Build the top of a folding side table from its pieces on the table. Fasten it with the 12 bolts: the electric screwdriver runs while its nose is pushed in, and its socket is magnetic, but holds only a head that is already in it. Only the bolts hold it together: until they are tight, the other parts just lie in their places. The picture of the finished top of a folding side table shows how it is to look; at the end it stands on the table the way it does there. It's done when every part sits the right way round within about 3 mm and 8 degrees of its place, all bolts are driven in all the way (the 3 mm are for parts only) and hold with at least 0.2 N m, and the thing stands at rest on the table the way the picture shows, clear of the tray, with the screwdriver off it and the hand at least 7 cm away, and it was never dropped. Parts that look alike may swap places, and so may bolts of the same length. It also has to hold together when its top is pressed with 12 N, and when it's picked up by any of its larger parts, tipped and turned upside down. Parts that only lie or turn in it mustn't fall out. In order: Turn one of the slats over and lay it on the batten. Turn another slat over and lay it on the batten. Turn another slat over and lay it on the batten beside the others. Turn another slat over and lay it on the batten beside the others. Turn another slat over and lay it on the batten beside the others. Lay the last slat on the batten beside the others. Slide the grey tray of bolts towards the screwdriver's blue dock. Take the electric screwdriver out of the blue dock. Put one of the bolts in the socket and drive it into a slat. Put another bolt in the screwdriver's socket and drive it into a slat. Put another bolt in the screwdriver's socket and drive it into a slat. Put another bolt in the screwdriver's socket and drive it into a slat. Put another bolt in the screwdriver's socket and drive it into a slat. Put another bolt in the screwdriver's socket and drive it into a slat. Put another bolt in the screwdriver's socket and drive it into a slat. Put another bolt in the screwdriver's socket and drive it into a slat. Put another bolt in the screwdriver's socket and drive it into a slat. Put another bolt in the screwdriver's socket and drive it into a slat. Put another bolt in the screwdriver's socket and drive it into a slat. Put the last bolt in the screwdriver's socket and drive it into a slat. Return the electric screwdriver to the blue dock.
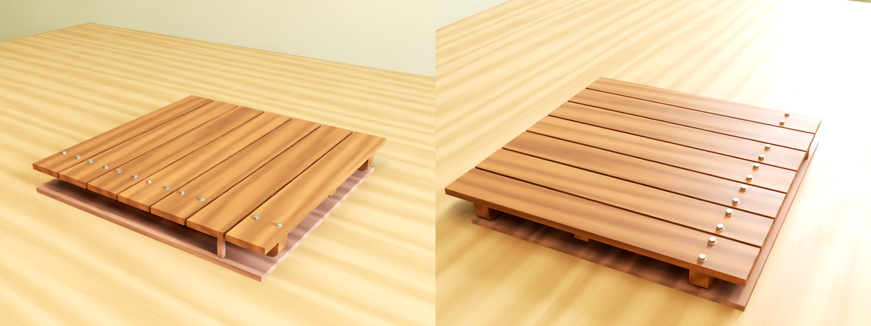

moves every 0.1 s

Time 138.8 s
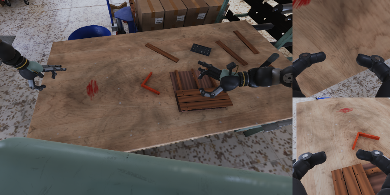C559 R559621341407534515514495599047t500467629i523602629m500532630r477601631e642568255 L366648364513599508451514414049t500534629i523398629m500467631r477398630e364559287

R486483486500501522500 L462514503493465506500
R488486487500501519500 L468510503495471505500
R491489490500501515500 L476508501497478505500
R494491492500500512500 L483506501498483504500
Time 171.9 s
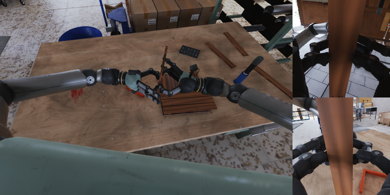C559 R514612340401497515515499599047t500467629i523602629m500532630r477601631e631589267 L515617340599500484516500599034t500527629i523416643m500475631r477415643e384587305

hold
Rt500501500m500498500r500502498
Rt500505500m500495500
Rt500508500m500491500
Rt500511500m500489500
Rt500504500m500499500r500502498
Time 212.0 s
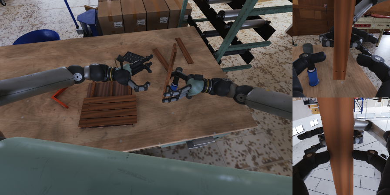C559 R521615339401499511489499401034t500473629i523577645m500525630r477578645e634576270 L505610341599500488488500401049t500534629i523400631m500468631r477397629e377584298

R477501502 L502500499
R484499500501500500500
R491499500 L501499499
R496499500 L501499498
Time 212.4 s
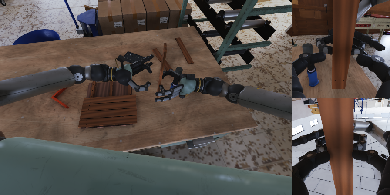C559 R515615340401499511489500401034t500473629i523577645m500525630r477578645e631579274 L506611341599500488488500401049t500534629i523400631m500468631r477397629e377584298

R499499499
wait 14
Rt500517490
hold
hold
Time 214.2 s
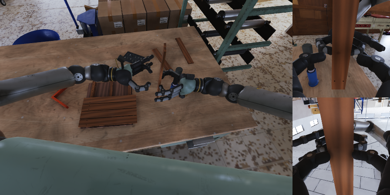C559 R515615340401499512488500401034t500473629i523577645m500525631r477578645e631579274 L506611341599500488488500401049t500534629i523400631m500468631r477397629e377584298

hold
hold
L501499499
L504499498
L509499497
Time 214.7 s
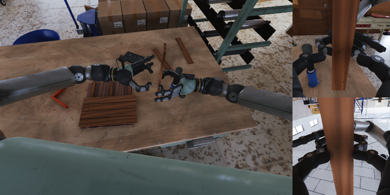C559 R515615340401499512488500401034t500473629i523577645m500525631r477578645e631579274 L507610341599500488488500401049t500534629i523400631m500468631r477397629e378584298

L515499497499501501500
L518499496
L516499497
L513499497
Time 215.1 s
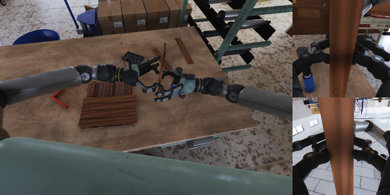C559 R515615340401499512488500401034t500473629i523577645m500525631r477578645e631579274 L514611340599501487487499401049t500534629i523400631m500468631r477397629e381587301

L508499498
L505499498
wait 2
Li500498498m500501500
Lt500496500m500505500
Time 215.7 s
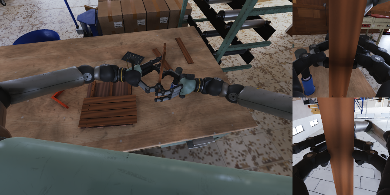C559 R515615340401499512488500401034t500473629i523577645m500525631r477578645e631579274 L516610340599501487487499401049t500534629i523400631m500468631r477397629e383588302

Lt500492500m500508500
Lt500489500m500511500
Lt500493499i500497497m500511499
Lt500498498m500503498
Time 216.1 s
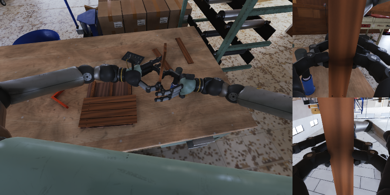C559 R515615340401499512488500401034t500473629i523577645m500525631r477578645e631579274 L516610340599501487487499401037t500528630i523401632m500474632r477397629e383588302

Lt500492496i500499499m500513493r500504504
Lt500486493i500502502m500522487r500506505
Lt500483492i500505504m500525486r500506505
Lt500484493i500506504r500506505
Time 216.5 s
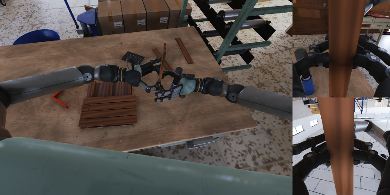C559 R515615340401499511489500401034t500473629i523577645m500525631r477578645e631579274 L516610340599501487487499401035t500528629i523403634m500475630r477401632e383588302

Lt500484493i500506504m500525487r500506505
Li500506504r500506505
Li500507504r500506504
Li500507504r500504503
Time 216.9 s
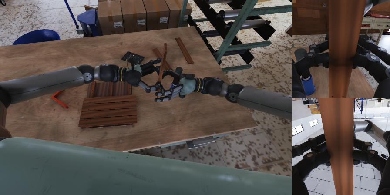C559 R515615340401499511489500401034t500473629i523577645m500525630r477578645e631579274 L516610340599501487487499401034t500528629i523411640m500476630r477409638e383587303

R500499499500501500500 Li500506503m500524487r500503502
Rm500477489 Lt500483492i500506503r500503502
Li500506503r500501501
Li500505502r500501501
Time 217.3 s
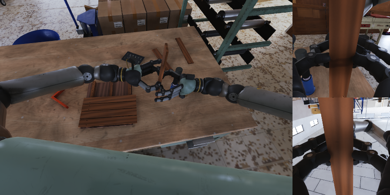C559 R515615339401499512488500401033t500473630i523577645m500524630r477578645e631579274 L516610340599501487487499401033t500527629i523419644m500476630r477412641e383587303

hold
Rm500478490 Li500502501m500523488r500500499
Rt500509495m500488496 Lr500499499
Rt500499500m500499500 Lm500523489r500501500
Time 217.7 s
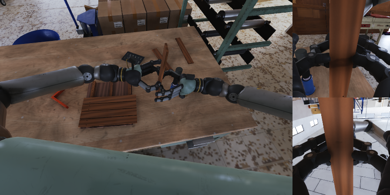C559 R515615339401499512488500401033t500474629i523577645m500524629r477578645e631579274 L516610340599501487487499401032t500527630i523422645m500476629r477413641e383587303

Rm500500501 Lr500505503
Rt500499500m500501500 Lt500484491
Rt500498500m500501500 Lr500505502
Rm500501500 Lm500522490
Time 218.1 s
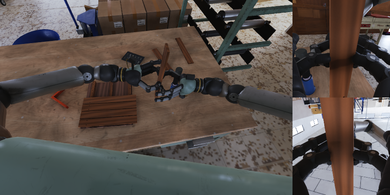C559 R515615339401499512488500401035t500473629i523577645m500526630r477578645e631579274 L516610340599501487487499401032t500527630i523422645m500477629r477416643e383587303

Rt500494500i500502499m500504500r500502499 Lr500502501
Rt500493500i500512494m500507501r500512494 Lt500483490m500521491r500504502
Rt500495500i500517491m500507502r500517491
Ri500516490m500504501r500514492 Lt500483489r500503501
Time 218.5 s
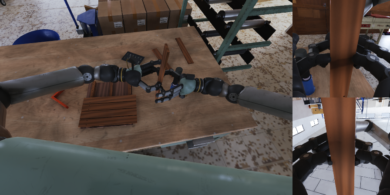C559 R515615340401499512488500401045t500468629i523584642m500531631r477584642e631579274 L516611340599501487487499401032t500527631i523422645m500478628r477420645e383588302

Ri500513491m500500499r500513491
Ri500509492m500499499r500509493
R501499499r500507494 L497499499m500520492
R505499498i500503497m500499500 L493499500
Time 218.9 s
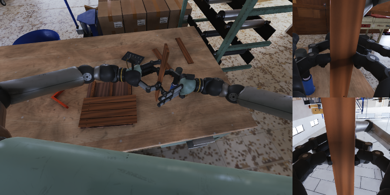C559 R515615340401499512488500401048t500466629i523599632m500533631r477601631e631579274 L516611340599501487487499401032t500527630i523422645m500478628r477422645e382587302

R511499498r500502498 L484500502500500502500
R517499497r500504496 L474503504499501505500
R526499496r500504496 L466508506499502512500
R533500495500500499500e511489486 L464515509499503520500e489470502
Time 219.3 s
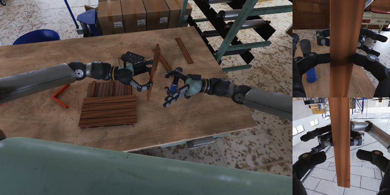C559 R522615339401499512488500401048t500466629i523599632m500532631r477600632e634577270 L505613342598510486486497401032t500527630i523422645m500478628r477422645e377582299

R539500495500501497500 L464520511498503525500
R543499496499503494500i500504496 L463522512497502528500m500520493
R543499496499505490500 L463522512498502529500t500483488
R541499496499507486500 L463521512498502528500
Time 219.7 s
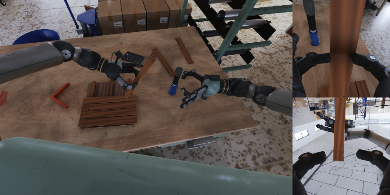C559 R540615337402508517483500401048t500466629i523599632m500532631r477599632e640569259 L489623347587546482486488402032t500527630i523422645m500477629r477422645e376570302

R541499498498509483500 L463521513499501528500
R539499499498510481500 L463522512499500529500e515479521
R537499499498511480500 L463522512499500529500
R536500498497511480500 L464522512500500529500m500521491
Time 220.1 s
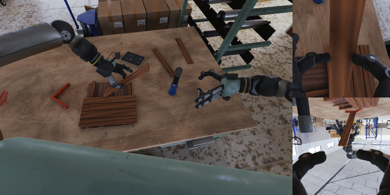C559 R558616337411535531469504405048t500466629i523599632m500532631r477599632e645560245 L472634353561577481492481402032t500527630i523422645m500477630r477422645e381562310

R535500499497510480500 L465523512501500529500
R535498499498510480500 L465523512501500529500e527483524
R534499499498510481500e501493485 L465524512501499529500e530476525
R531499498498509483500 L466525511502499528500e532478523
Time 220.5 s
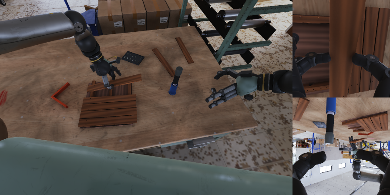C559 R574616337431559542456511411048t500466629i523599632m500532631r477599632e646555235 L455644359525595482502481402032t500526630i523422645m500477630r477422645e391554319

R526498499498508485500e500495495 L473527508502499522500e530485520
R522500498498507487500 L481533505502499515500
R516498500499505489500 L491530503502500508500
R513501499499505492500 L496528499m500521492
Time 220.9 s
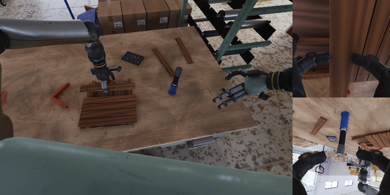C559 R584617337448572546450519415048t500466629i523599632m500532631r477599632e646554232 L446657362502599484507484402032t500526630i523422645m500477630r477422645e400553325

R510498499499504494500 L499518500e507507504
R506498498499502496500 L500511499
R503498499500501498500 L501505499
hold
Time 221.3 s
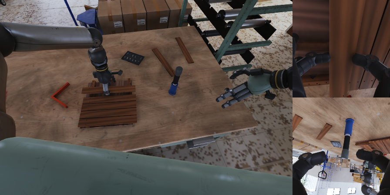C559 R588616337455575548448521417048t500466629i523599632m500532631r477599632e646554232 L446662362501599484507484401032t500526630i523422645m500476630r477422645e401554326

hold
L499500499
hold
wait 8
Lt500483488
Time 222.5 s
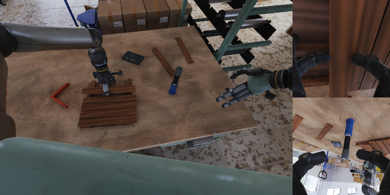C559 R588616337455576548448521417048t500466629i523599632m500532631r477599632e646554232 L446662362501599484507484401032t500526630i523422645m500476630r477422645e401555326

hold
hold
hold
Lm500522491
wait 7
L499500498
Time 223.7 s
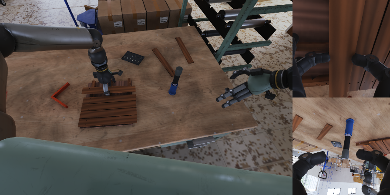C559 R588616337455576548448521417048t500466629i523599632m500532631r477599632e646554232 L446662362501599484507484401032t500526629i523422645m500476630r477422645e401555326

L499503498
L499505498
L499505498
L499504498
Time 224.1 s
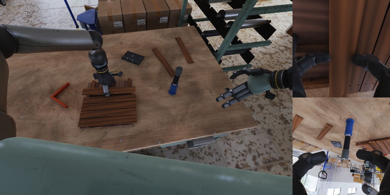C559 R588616337455576548448521417048t500466629i523599632m500532631r477599632e646554232 L446664361501599484507484401032t500526629i523422645m500476630r477422645e401556326

L499504498
L499505499
L499505499
L499504499
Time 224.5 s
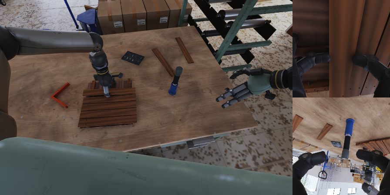C559 R588616337455576548448521417048t500466629i523599632m500532631r477599632e646554232 L446667361501599484507484401032t500526629i523422645m500476630r477422645e402557326

L499503499
L499502499
L500502499
L500502499
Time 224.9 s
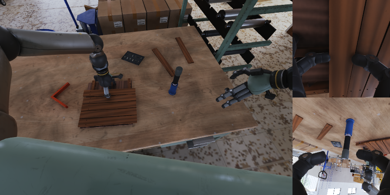C559 R588616337455576548448521417048t500466629i523599632m500532631r477599632e646554232 L446668361501599484507484401032t500526629i523422645m500476630r477422645e402558326

hold
hold
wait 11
L500500499
L500500499499499500500
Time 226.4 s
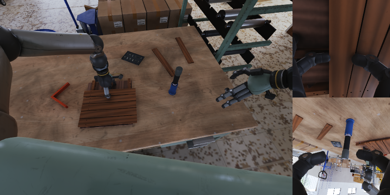C559 R588616337455576548448521417048t500466629i523599632m500532631r477599632e646554232 L446669361501599484507484402032t500526629i523422645m500476630r477422645e402558326

Lm500522492
L499500499500500500500
hold
Le501506500
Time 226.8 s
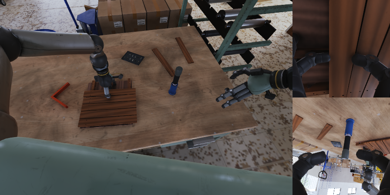C559 R588616337455575548448521417048t500466629i523599632m500532631r477599632e646554232 L446669361502599484507484402032t500526629i523422645m500476631r477422645e402559326

hold
Lm500522491
R499500499
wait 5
Lt500486492m500518493
Lt500494497m500508498
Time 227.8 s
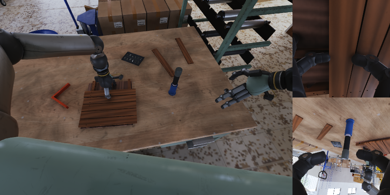C559 R588618337455575548448521417048t500466629i523599632m500532631r477599632e646554232 L446670361502599484508484402032t500526629i523422645m500476631r477422645e402561326

Lt500501500m500501500
Lm500500501
Lt500501499m500499500
Lm500498501
